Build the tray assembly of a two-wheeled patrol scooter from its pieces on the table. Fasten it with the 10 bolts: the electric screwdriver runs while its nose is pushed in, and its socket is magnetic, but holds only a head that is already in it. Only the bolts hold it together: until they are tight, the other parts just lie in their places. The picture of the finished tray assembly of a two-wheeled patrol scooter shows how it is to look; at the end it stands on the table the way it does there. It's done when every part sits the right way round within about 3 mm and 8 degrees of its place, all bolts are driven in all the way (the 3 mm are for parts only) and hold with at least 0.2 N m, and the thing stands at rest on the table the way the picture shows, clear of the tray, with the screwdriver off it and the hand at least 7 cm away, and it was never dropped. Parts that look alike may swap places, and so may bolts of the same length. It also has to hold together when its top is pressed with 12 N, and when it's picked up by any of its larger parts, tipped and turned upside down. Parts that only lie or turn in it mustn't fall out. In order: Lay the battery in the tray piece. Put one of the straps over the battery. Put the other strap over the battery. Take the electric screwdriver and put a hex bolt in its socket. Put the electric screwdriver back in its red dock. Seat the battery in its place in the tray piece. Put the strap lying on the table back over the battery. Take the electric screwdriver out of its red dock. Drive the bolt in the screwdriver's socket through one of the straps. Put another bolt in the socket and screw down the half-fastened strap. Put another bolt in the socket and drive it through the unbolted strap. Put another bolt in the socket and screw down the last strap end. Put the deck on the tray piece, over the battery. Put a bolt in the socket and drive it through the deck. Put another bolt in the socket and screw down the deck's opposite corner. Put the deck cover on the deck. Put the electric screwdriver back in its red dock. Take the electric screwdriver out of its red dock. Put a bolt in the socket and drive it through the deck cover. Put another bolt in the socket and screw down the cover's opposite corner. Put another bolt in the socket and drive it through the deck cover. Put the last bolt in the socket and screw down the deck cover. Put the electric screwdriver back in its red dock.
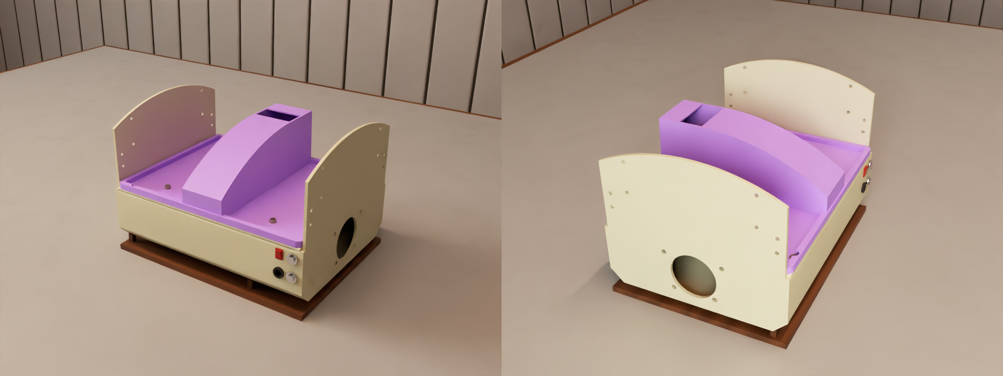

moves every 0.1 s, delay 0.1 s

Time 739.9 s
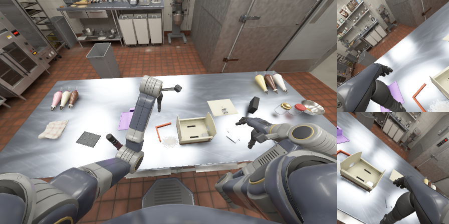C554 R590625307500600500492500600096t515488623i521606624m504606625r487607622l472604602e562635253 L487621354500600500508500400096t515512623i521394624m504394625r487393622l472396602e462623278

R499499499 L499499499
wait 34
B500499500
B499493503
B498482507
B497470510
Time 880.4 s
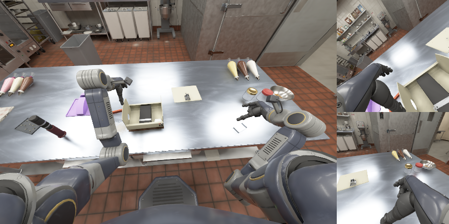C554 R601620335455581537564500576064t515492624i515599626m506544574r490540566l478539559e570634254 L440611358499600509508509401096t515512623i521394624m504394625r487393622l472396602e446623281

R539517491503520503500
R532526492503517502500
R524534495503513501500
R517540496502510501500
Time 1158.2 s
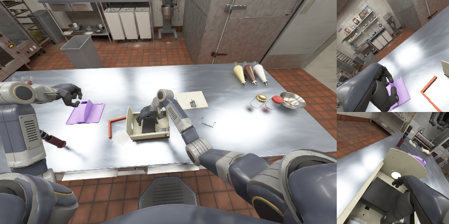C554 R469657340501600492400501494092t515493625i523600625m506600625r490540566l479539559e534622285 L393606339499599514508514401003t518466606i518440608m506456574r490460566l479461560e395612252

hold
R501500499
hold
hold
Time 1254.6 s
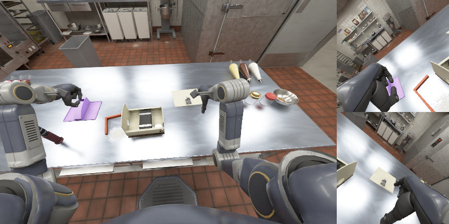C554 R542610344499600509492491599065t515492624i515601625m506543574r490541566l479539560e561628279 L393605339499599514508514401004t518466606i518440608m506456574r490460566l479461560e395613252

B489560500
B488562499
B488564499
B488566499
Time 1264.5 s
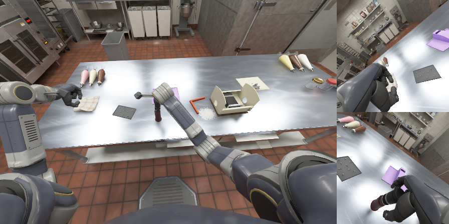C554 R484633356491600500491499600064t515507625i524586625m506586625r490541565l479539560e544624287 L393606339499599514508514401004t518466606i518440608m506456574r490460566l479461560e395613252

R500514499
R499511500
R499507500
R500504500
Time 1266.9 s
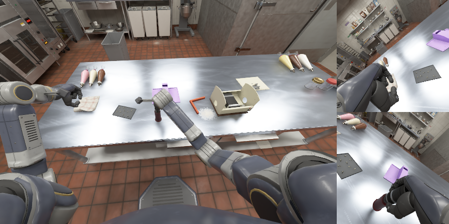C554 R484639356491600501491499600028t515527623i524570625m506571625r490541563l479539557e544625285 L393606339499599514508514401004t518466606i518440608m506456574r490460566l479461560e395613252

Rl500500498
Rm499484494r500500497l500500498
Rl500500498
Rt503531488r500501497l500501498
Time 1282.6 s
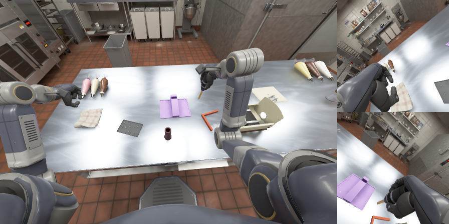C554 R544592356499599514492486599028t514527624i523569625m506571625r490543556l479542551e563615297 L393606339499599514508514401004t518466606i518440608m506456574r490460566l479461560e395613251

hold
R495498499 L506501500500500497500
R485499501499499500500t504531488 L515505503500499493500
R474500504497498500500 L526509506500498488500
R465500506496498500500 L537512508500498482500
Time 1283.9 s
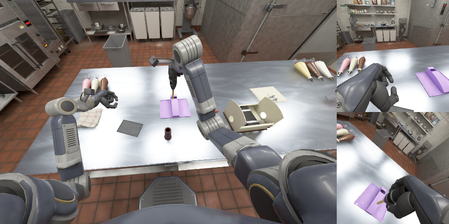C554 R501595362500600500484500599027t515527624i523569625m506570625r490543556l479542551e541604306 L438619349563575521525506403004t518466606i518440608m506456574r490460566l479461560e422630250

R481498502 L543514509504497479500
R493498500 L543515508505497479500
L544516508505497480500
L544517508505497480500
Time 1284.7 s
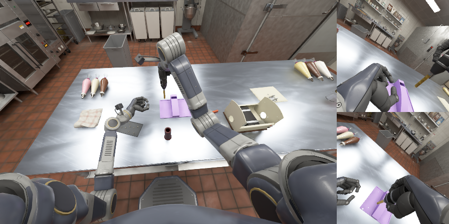C554 R494595363500600499483501599027t515527624i523569625m506570625r490543556l479542551e538602307 L477631359592520534535501406004t518466606i518440608m506456574r490460566l479461560e441636240

L519508504503498491500
L508503501
Rt502531487
hold
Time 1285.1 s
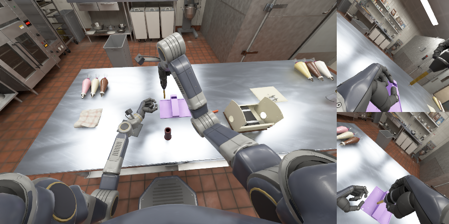C554 R494595363500600499483501599027t515527624i523569625m506570625r490543556l479542551e538602307 L484634361593509537537500407004t518466606i518440608m506456574r490460566l479461560e441636240

hold
L500499499500500499500
hold
hold
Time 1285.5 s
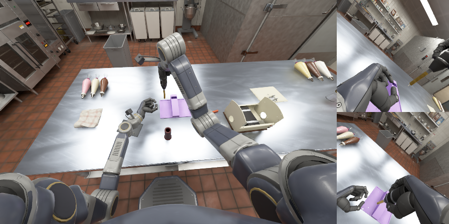C554 R494595363500600499483501599027t515527624i523569625m506571625r490543556l479542551e538602307 L484634361593508537537499407004t518466606i518440608m506456574r490460566l479461560e442636240

hold
hold
hold
hold
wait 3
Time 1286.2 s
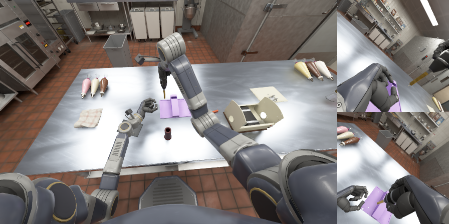C554 R494595363500600499483501599027t515527624i523569625m506571625r490543556l479542551e538602307 L484634361593508537537499407004t518466606i518440608m506456574r490460566l479461560e442636240

Rt503531488
hold
hold
hold
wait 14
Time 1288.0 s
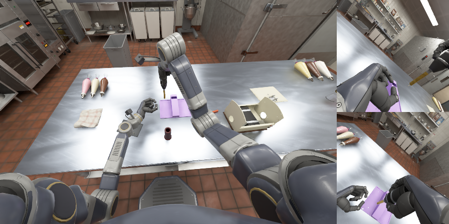C554 R494595363500600499483501599027t515527624i523569625m506571625r490543556l479542551e538602307 L484634361593508537537499407004t518466606i518440608m506456574r490460566l479461560e442636240

hold
hold
Ri499486496
hold
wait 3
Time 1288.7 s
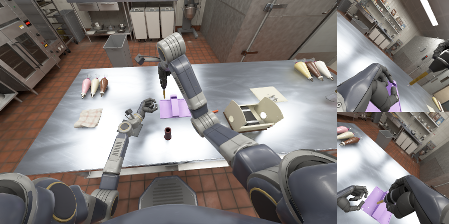C554 R494595363500600499483501599027t515528624i525569625m506571625r490543556l479542551e538602307 L484634361593508537537499407004t518466606i518440608m506456574r490460566l479461560e442636240

hold
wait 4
Ri497486496
hold
Rt504531487
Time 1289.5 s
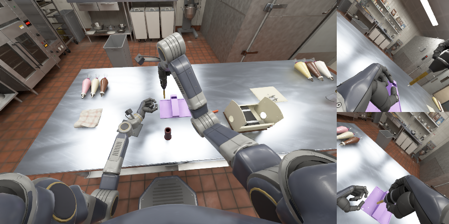C554 R494595363500600499483501599027t515527624i524569625m506571625r490543556l479542551e538602307 L484634361593508537537499407004t518466606i518440608m506456574r490460566l479461560e442636240

hold
hold
hold
hold
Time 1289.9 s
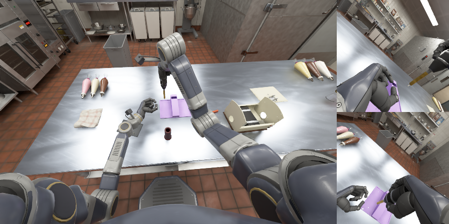C554 R494595363500600499483501599027t516528624i524569625m506571625r490543556l479542551e538602307 L484634361593508537537499407004t518466606i518440608m506456574r490460566l479461560e442636240

hold
hold
hold
Rt503531488
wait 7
Rt502531487
hold
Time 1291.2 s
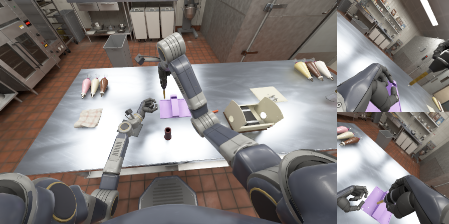C554 R494595363500600499483501599027t516528624i524569625m506571625r490543556l479542551e538602307 L484634361593508537537499407004t518466606i518440608m506456574r490460566l479461560e442636240

hold
hold
hold
hold
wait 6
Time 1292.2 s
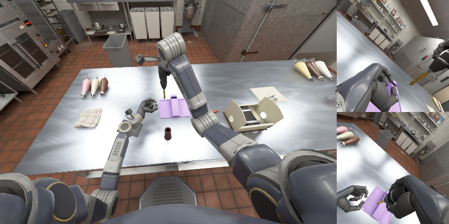C554 R494595363500600499483501599027t515528624i524569625m506571625r490543556l479542551e538602307 L484634361593508537537499407004t518466606i518440608m506456574r490460566l479461560e442636240

hold
hold
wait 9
R507499502500502500500 L497501497499503504500
R518499507500506500500 L491504494497507511500
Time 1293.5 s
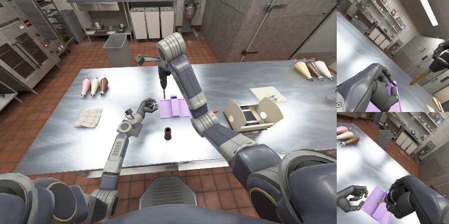C554 R495595364500600499484501599027t515528624i524569625m506571625r490543556l479542551e539602307 L483634361593511535535500406004t518466606i518440608m506456574r490460566l479461560e441636240

R529499513500510500500 L484506492496512518500e482497512
R538498518500513500500 L479509490494517524500
R543498519500515500500 L478512488494519528500
R544498515500516500500 L479512488497520529500
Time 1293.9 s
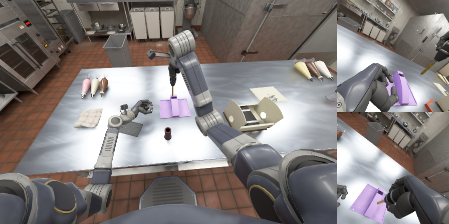C554 R511595372500600498503502600027t515528624i524569625m506571625r490543556l479542551e544602308 L475640356589544512513500401004t518466606i518440608m506456574r490460566l479461560e432634247

R546498510500516500500 L480511488500522528500
R547498507500516500500e520499502 L480510489502524526500
R548498504499516500500 L481510489503526523500
R549496501499516500500 L482509490505528520500
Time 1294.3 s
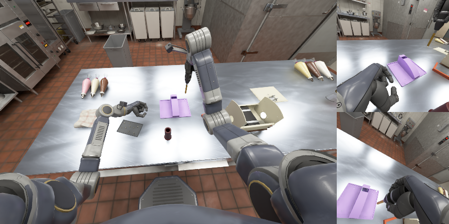C554 R532595376499600497528503596027t515528624i524569625m506571625r490543556l479542551e552602309 L465647350564576485476501403004t518466606i518440608m506456574r490460566l479461560e419628257

R547495499500516500500 L484509490507530516500
R545495500500517500500t503531487 L486509490507531513500e481480524
R545496499500517500500 L487509491507532510500
R548496497500516500500 L486509492507533507500
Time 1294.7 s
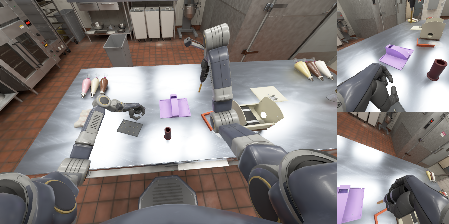C554 R552593376497600498552503586027t515528624i524569625m506571625r490543556l479542551e559601309 L456652345535589470434501425004t518466606i518440608m506456574r490460566l479461560e411619267

R549496497500516500500 L487509492507534505500
R548496497500516500500 L487509491507534504500
R547496496500516500500 L487509490507534503500
R547497494500516500500 L487509490507534502500
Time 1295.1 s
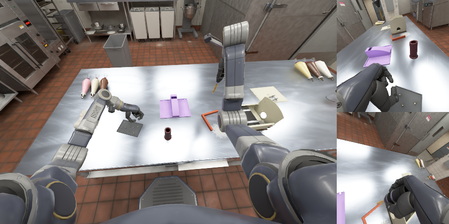C554 R574592375496600498571504570027t515528624i524569625m506571625r490543556l479542551e566600309 L449656342512594468405501468004t518466606i518440608m506456574r490460566l479461560e409612277

R548497493499516500500 L487509491506534501500e502481522
R549497493499516500500m499483493 L487509491506534500500
R548496493500516499500 L487508491507534499500
R547497493500516499500 L487508489506535498500
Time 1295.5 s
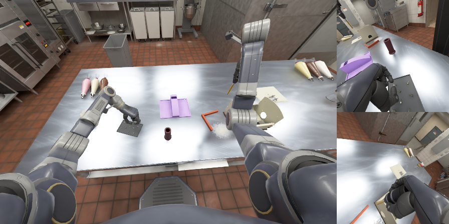C554 R596592373496600498586505550027t515528624i524569625m506571625r490543556l479542551e574597308 L443661338497597476402502521004t518466606i518440608m506456574r490460566l479461560e410606285

R546497495500516500500 L488507490505531498500
R546498498500516500500e518485501 L491506493504523498500
R546498497500516500500 L494504495502514499500
R545499494500516500500t503530488 L498501497501506500500
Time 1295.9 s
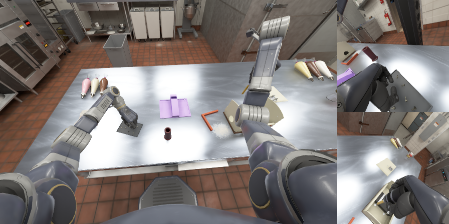C554 R617592372494600498596506527027t515528624i523569625m506571625r490543556l479542551e581591308 L439664336492598484416502554004t518466606i518440608m506456574r490460566l479461560e412603288

R545499493500516499500
R546499492500516499500
R543502493500515500500
R539507493500514500500
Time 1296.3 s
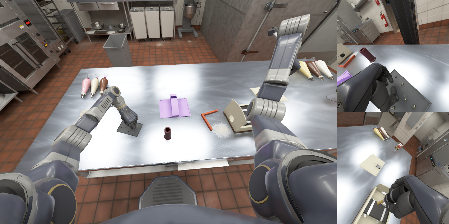C554 R637593370494600499600506503027t515528624i523569625m505571625r490543556l479542551e588582308 L439664336491598484417502555004t518466606i518440608m506456574r490460566l479461560e412603288

R529516494501511499500
R517524496501507499500
R507530498
R501531499
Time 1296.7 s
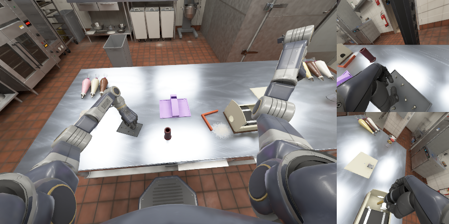C554 R647604368494600500599506491027t515528624i523569625m505571625r490543556l479542551e590583306 L439664336491598484417502555004t518466606i518440608m506456574r490460566l479461560e412603288

R497530498
R496528498
R497528499
R497529499
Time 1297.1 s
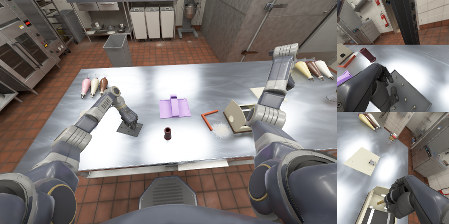C554 R646618368494600500599506491027t515528624i523569625m505571625r490543556l479542551e588592304 L439664336491598484417502555004t518466606i518440608m506456574r490460566l479461560e412603288

R498526498t502530488
R498520499
R499511499
hold
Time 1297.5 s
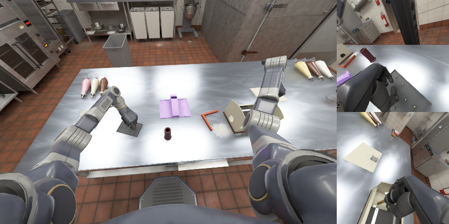C554 R646628368494600500599506492027t515528624i523569625m505571625r490543556l479542551e587596302 L439664336491598484417502555004t518466606i518440608m506456574r490460566l479461560e412603288

R499498498
hold
hold
hold
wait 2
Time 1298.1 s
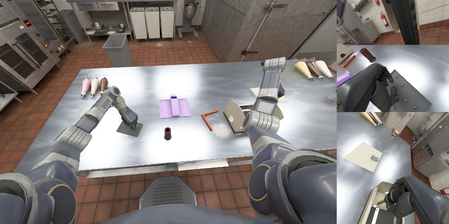C554 R646628368494600500599506492027t515528624i523569625m505571625r490543556l479542551e587596302 L439664336491598484417502555004t518466606i518440608m506456574r490460566l479461560e412603288

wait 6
Rt501530488
hold
hold
Rt502530488
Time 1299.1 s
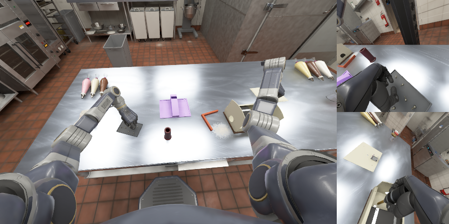C554 R646628368494600500599506492027t514528624i523569625m505571625r490543556l479542551e587596302 L439664336491598484417502555004t518466606i518440608m506456574r490460566l479461560e412603288

hold
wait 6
Rt503530488
hold
hold
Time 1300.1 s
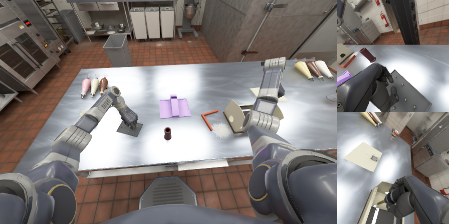C554 R646628368494600500599506492027t515528624i523569625m505571625r490543556l479542551e587596302 L439664336491598484417502555004t518466606i518440608m506456574r490460566l479461560e412603288

hold
hold
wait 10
R498500498
R495506498
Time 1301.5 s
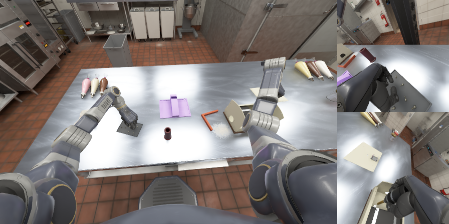C554 R646628368494600500599506492027t515528624i523569625m505571625r490543556l479542551e587597302 L439664336491598484417502555004t518466606i518440608m506456574r490460566l479461560e412603288

R493510498
R494510498
R496508498
R498504498
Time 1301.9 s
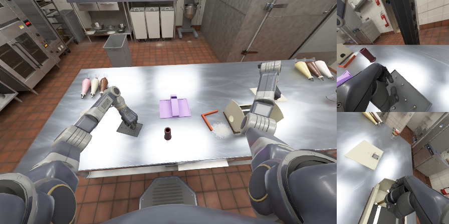C554 R644633368494600500599506491027t515528624i523569625m505571625r490543556l479542551e585600301 L439664336491598484417502555004t518466606i518440608m506456574r490460566l479461560e412603288

R499501498
R499501498
R499501498
hold
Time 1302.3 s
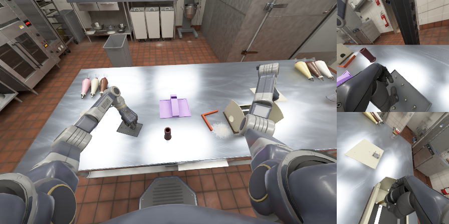C554 R644635368494600500599506492027t515528624i523569625m505571625r490543556l479542551e585600300 L439664336491598484417502555004t518466606i518440608m506456574r490460566l479461560e412603288

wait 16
R499500499
R499503498501501500500
R499505498
R500505498501500501500
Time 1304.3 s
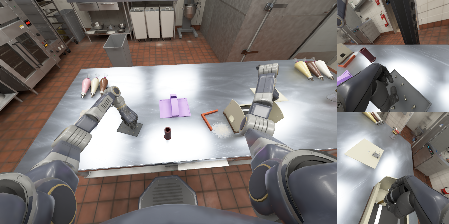C554 R644635368495600501599506491027t515528623i523569625m505571625r490543556l479542551e585601300 L439664336491598484417502555004t518466606i518440608m506456574r490460566l479461560e412603288

R499505498
R499506499
R499505499
hold
